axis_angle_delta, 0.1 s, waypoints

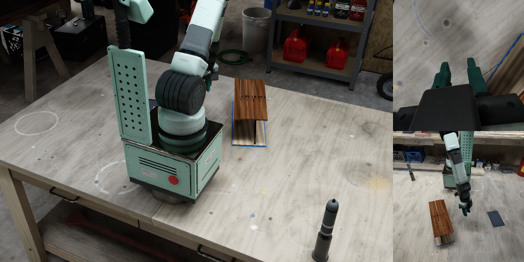R 434 109 133, 12 16 -98, 86 -51 2, 31. Camera -927 -554 1003, 72 37 -58, 45 -89 -1

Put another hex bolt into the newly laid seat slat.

position: -2.4 5.0 -1.2; rotation: -0.05 0.06 1.00 12.6; gripper: 1.0
